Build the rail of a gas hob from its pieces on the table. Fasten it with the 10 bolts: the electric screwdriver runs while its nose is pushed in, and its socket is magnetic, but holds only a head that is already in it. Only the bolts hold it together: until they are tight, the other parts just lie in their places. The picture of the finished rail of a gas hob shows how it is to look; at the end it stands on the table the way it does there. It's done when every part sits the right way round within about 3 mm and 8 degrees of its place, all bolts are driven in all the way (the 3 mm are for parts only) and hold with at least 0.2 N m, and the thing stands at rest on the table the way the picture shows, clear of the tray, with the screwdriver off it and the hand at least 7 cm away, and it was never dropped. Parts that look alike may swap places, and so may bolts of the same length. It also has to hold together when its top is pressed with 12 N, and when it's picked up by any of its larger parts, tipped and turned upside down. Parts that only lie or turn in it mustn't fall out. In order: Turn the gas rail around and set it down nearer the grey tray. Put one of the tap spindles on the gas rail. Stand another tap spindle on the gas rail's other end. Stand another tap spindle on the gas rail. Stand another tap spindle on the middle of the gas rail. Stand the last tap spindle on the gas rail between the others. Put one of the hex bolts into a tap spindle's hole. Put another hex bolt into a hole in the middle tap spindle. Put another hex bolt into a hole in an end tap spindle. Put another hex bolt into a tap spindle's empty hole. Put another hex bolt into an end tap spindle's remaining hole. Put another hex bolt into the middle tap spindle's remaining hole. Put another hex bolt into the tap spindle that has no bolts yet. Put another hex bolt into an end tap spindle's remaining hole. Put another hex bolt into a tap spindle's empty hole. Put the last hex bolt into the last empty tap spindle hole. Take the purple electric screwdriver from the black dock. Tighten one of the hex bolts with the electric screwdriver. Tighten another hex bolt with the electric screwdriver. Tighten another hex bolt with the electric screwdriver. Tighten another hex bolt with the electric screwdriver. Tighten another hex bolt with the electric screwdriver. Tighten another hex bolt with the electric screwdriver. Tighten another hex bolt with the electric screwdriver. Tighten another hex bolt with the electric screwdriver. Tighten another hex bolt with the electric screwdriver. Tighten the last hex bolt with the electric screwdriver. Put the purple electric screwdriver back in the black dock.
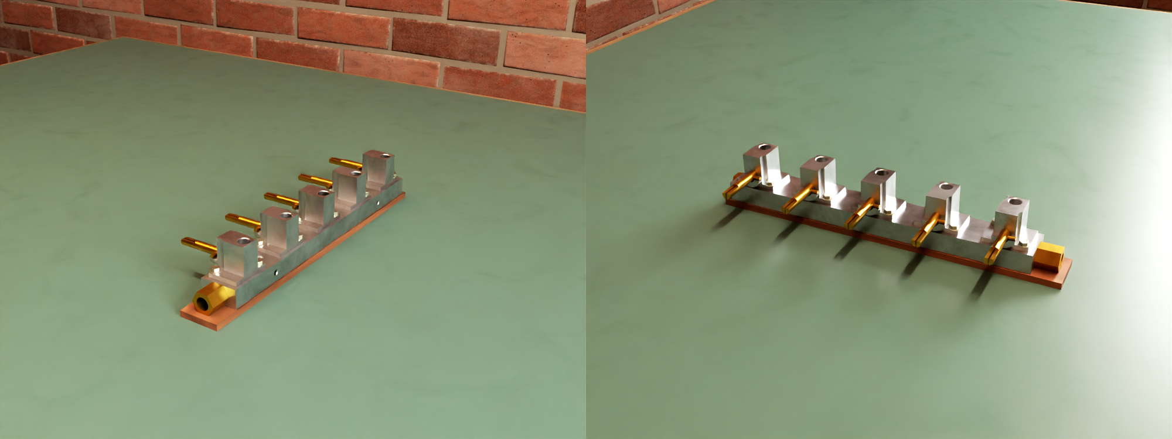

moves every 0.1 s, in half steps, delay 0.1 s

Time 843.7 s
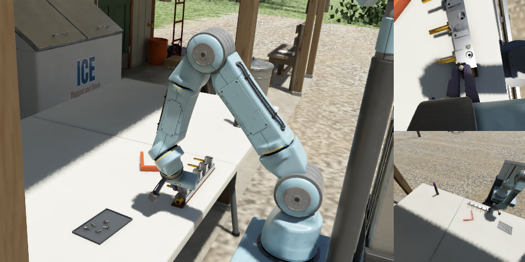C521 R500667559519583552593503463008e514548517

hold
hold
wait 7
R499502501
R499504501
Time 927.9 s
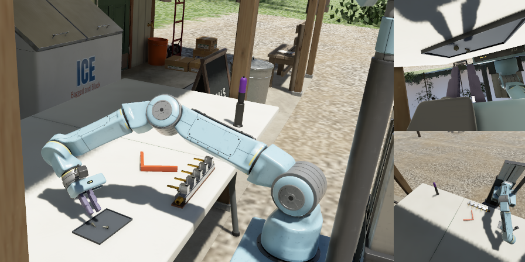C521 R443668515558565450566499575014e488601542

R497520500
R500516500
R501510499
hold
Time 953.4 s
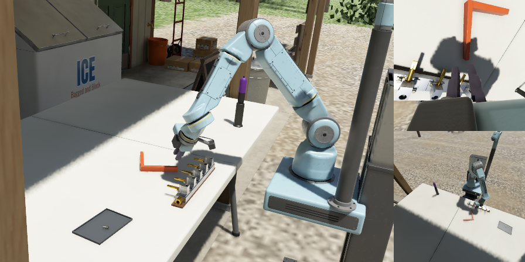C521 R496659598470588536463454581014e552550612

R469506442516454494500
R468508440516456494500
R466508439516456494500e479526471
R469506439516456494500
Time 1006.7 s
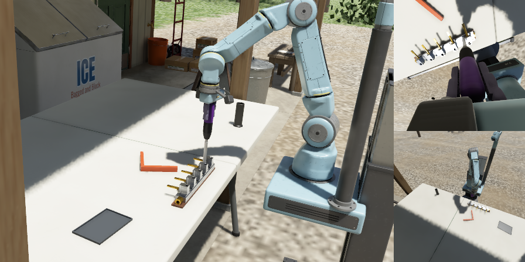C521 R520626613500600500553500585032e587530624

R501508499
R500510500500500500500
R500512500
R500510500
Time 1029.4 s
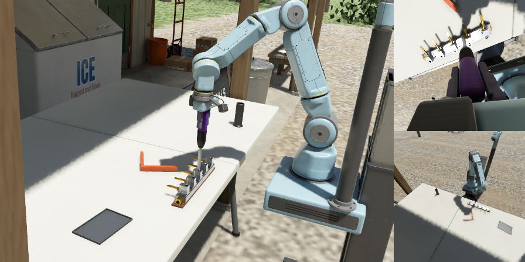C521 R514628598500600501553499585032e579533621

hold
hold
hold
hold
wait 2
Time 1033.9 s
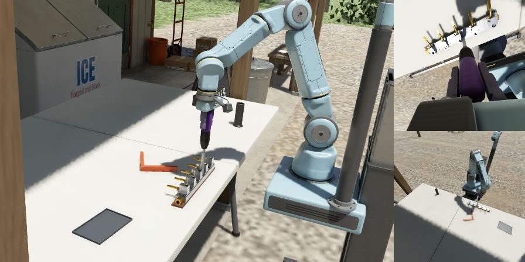C521 R517625590500600500553500585032e581532618

R500506500
R500506500
R501506501
R501508501
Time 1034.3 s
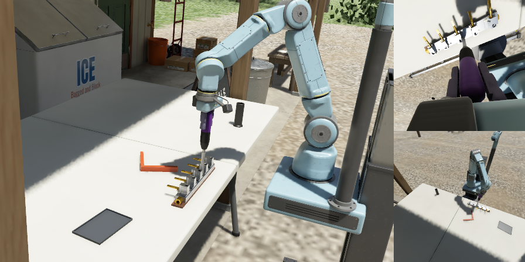C521 R517626589500600500553500585032e581532618

R501508501
R500510500
R500510500
R500510500
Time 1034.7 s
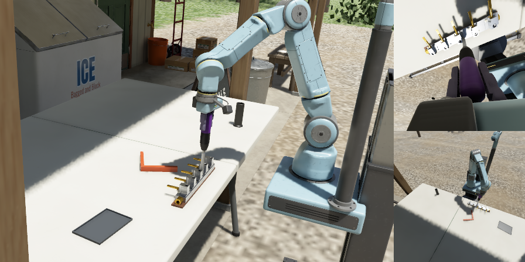C521 R517627589500600500553500585032e580532618

R501510501
hold
R501508501
R500510500
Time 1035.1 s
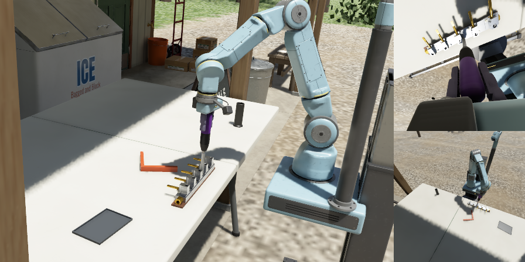C521 R517627589500600500553500585032e580532618

hold
hold
R501508501
hold
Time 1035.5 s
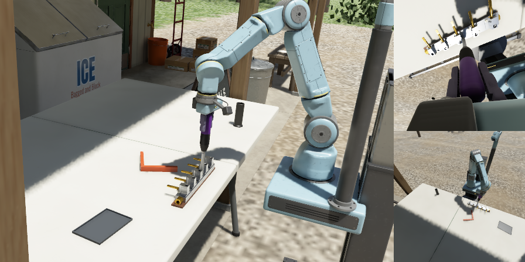C521 R517627589500600501553500585032e580532618

hold
R503508500
R503510500
hold
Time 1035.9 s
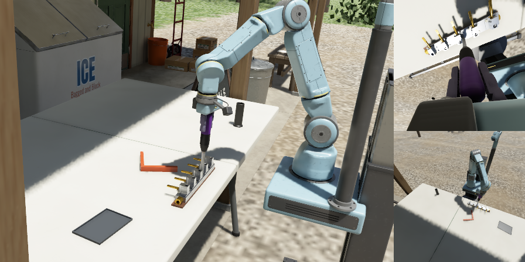C521 R517628589499600501553500585032e580532618

R500508500
R499508501
R500510500
hold
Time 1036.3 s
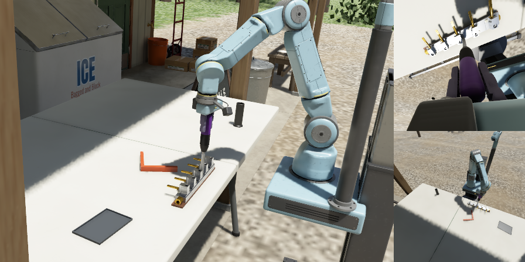C521 R517628589500600501553500585032e579532618

hold
hold
hold
R501510501
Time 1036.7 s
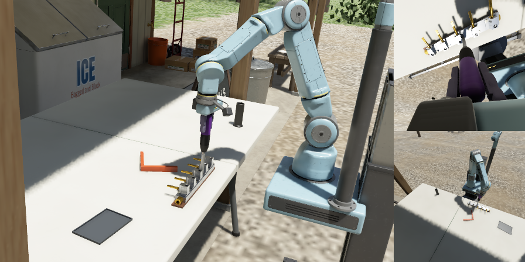C521 R517628589500600501553500585032e579532618

hold
R500508500
R500508500
hold
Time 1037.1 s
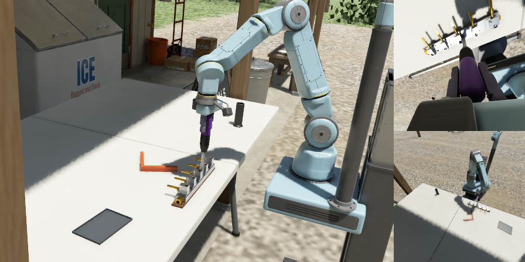C521 R517628589500600501553500585032e579532618

hold
hold
hold
hold
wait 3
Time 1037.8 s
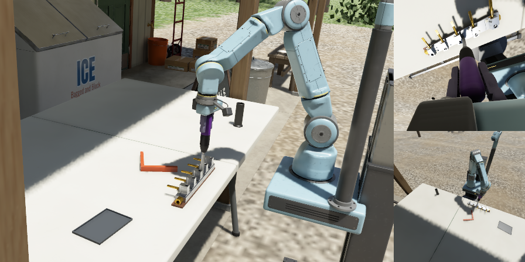C521 R517628589500600501553500585032e579533618

R500506500
R500500500
R500494500
R503488500
R503484500
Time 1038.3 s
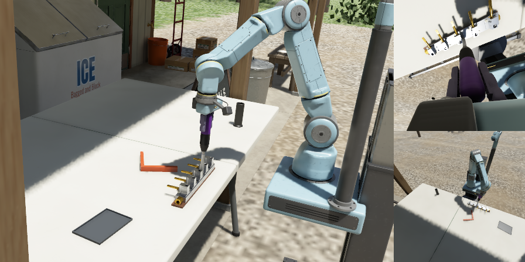C521 R517627589500600501553500585032e580532618

R504474504
R502470509
R501462510
R496456501
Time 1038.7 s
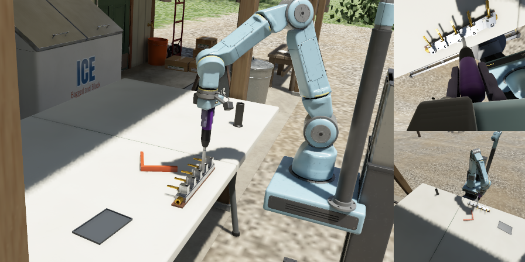C521 R518623590500600500553500585032e583531618

R478460479
R464476460
R461502457
R470522470
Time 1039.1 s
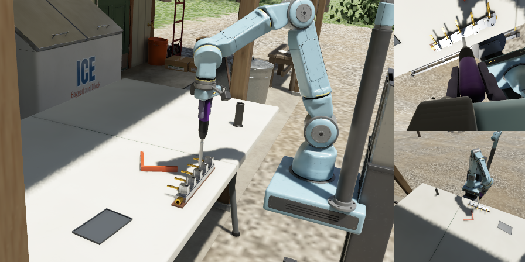C521 R513615587500600500553500585032e582531617

R484530488
R496528501
R503520506501500501500e491504508
R503514506
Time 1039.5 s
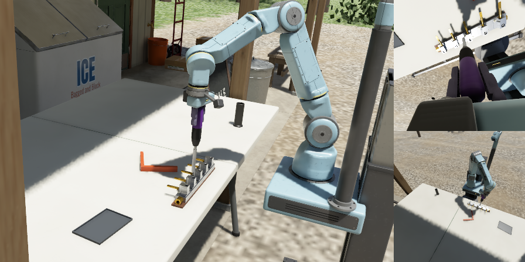C521 R509621583500600500553500585032e575534616

R501510504
R501510501
hold
R501500501
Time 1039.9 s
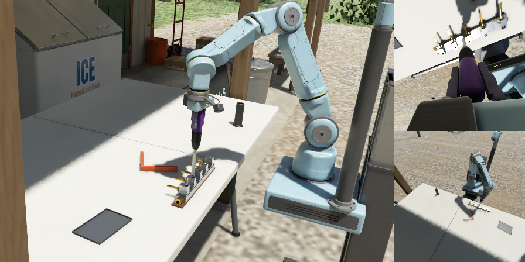C521 R510624584499600501553500585032e574535617

hold
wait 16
R501500501
R503502503
R500504503
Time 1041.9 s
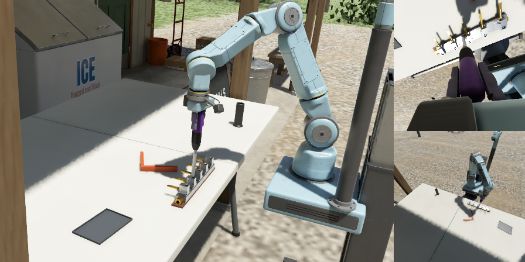C521 R510624584499600501553500585032e574535617

R500504503
R499502501
R499502501
R496502501
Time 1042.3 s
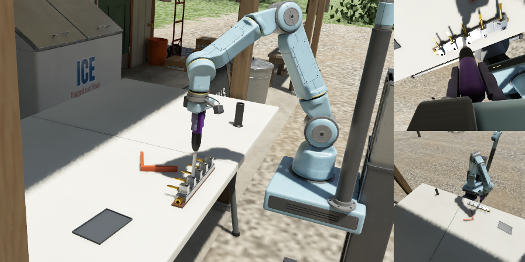C521 R510625584499600500553500585032e574535617

hold
R497502500500500500500
hold
R499502499
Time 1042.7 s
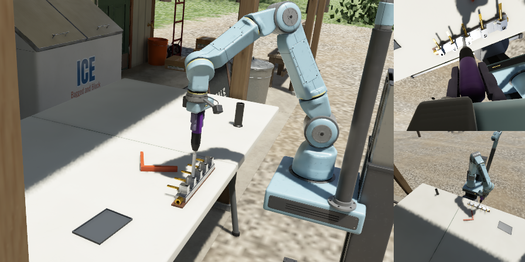C521 R509625584500600500553499585032e573535617

hold
R500504500
hold
R500504500
R500506500
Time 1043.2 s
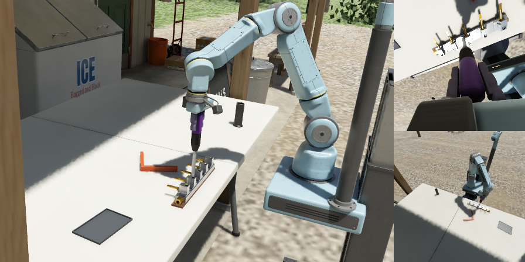C521 R509625584500600501553499585032e573536617

hold
R501506501
R501508499
R501512499
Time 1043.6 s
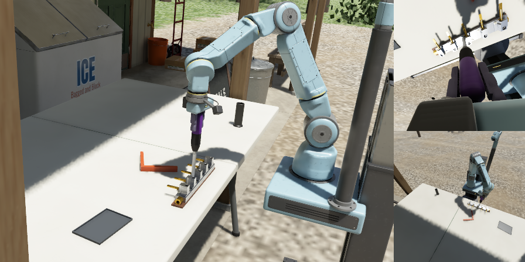C521 R509626584500600500553500585032e573536617

R500512500
R500512500
R500514500
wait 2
R499516501
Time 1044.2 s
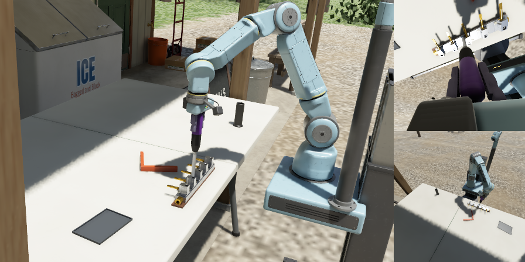C521 R509626584500600501553499585032e572536617

hold
hold
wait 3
R501518501
hold
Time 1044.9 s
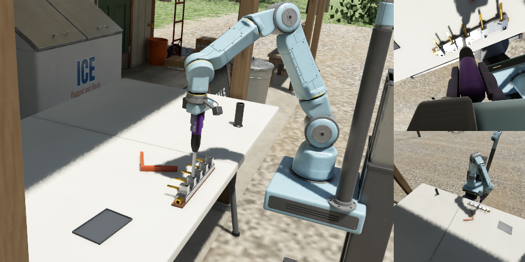C521 R509626584500600501553499585032e572536617

R499520501
hold
hold
hold
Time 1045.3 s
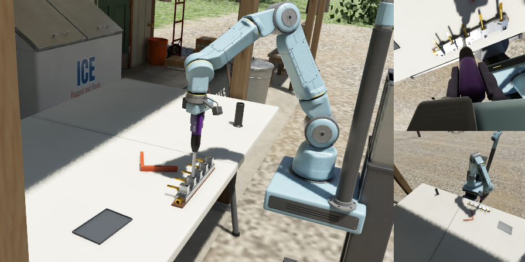C521 R509626584500600501553499585032e572536617

hold
hold
R500522500
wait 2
R500524503
hold
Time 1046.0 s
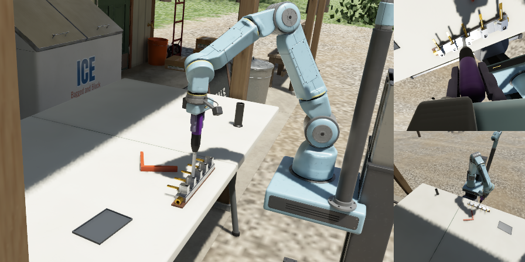C521 R509626584500600501553499585032e572536617

hold
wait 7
R499516501
R499508501
R500500500
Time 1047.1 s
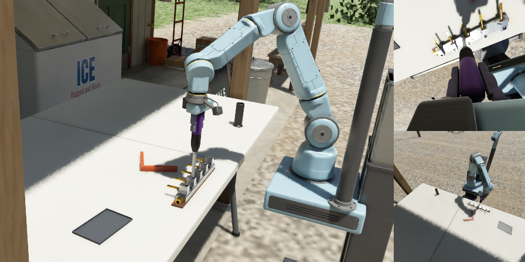C521 R509626584500600501553499585032e572536617

R500490500
R500490500
R500492500
R501492501
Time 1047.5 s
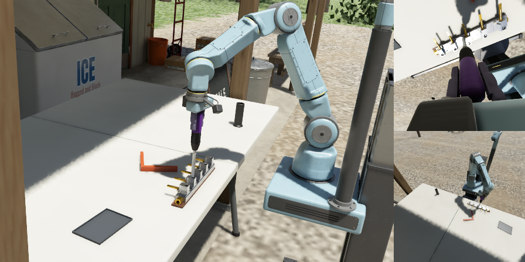C521 R509625584500600500553500585032e573535617

hold
hold
hold
hold
hold
hold
R500498500
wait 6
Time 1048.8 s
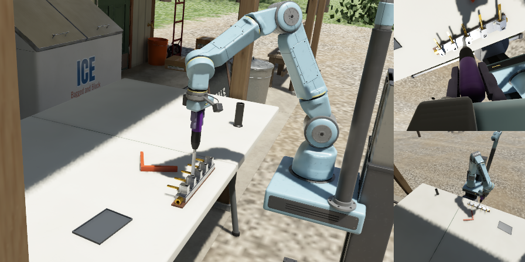C521 R509624585500600500553500585032e574535617

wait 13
R500500500
R500502500
R500504500
R500506500
R500506500
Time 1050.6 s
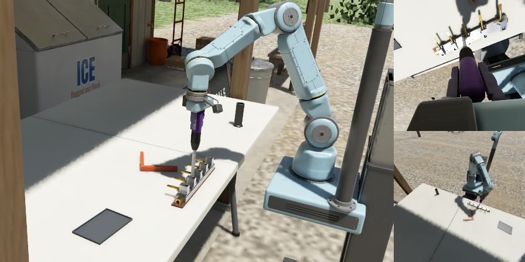C521 R509625585500600500553500585032e573535617

R500504500
R500506500
R501504499
hold
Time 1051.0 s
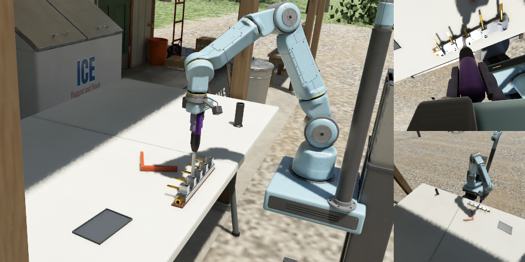C521 R509626584500600500553500585032e573536617

R500502500
R500504500500500500500
R500508500
R500510500
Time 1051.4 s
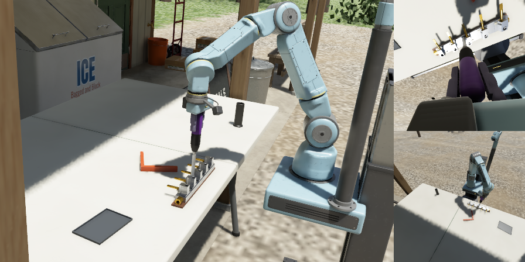C521 R509626584500600500553500585032e573536617

R500510500
R500510500
R500510500
hold
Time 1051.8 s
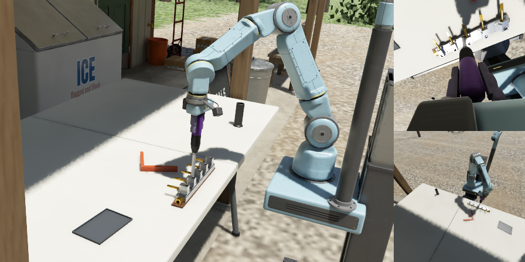C521 R509627584500600501553500585032e572536617

hold
hold
hold
R500508500
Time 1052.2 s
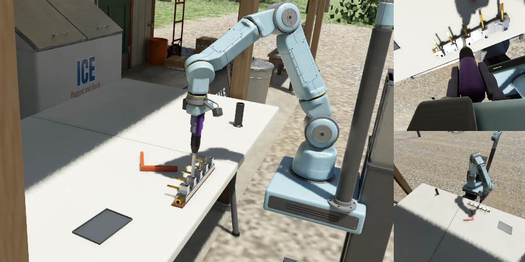C521 R509627584500600501553500585032e572536617

R501510501
hold
R499508501
hold
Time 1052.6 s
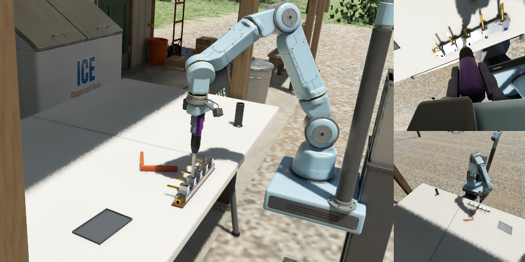C521 R509627584499600501553500585032e572536617

R499510501
R500510500
hold
hold
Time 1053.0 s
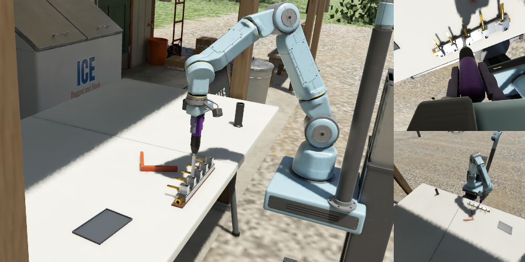C521 R509628584500600501553499585032e572536617

hold
hold
R501510501
hold
